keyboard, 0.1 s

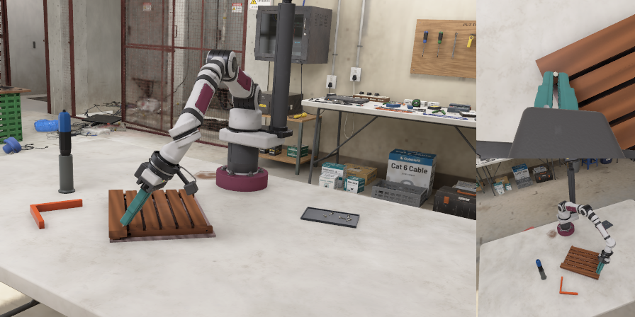R -234 416 1077, -53 85 3, 25 12 96, 6. Camera 468, 1 24 97, 100 -5 0

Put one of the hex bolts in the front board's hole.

> d1 x6
